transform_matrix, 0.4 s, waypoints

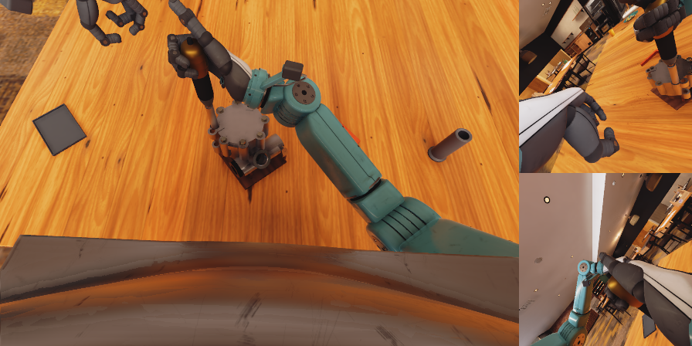R 398 159 333, -50 82 27, 87 49 13, 0, tips 69 94 79, 21 39 83, 5 31 72. L 541 278 259, 1 0 -100, -66 75 0, 8, tips 18 -30 107, 18 -64 108, 7 -43 74. Base. Head 3 66. Camera 121 3 594, 40 2 -92, 4 -100 0
right matrix: 0.027 0.865 -0.501 0.398 -0.300 0.485 0.822 0.159 0.954 0.128 0.272 0.333; gripper: 0.000; thumb: 0.069 0.094 0.079; index: 0.021 0.039 0.083; middle: 0.005 0.031 0.072
left matrix: -0.753 -0.658 0.007 0.541 -0.658 0.753 0.002 0.278 -0.006 -0.003 -1.000 0.259; gripper: 0.008; thumb: 0.018 -0.030 0.107; index: 0.018 -0.064 0.108; middle: 0.007 -0.043 0.074
base: 0.000 0.000 0.000
head: 0.044 1.159

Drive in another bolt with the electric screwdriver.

right matrix: 0.037 0.867 -0.497 0.400 -0.306 0.484 0.820 0.158 0.951 0.122 0.283 0.351; thumb: 0.064 0.096 0.080; index: 0.022 0.040 0.075; middle: 0.005 0.034 0.064
left thumb: 0.018 -0.030 0.106
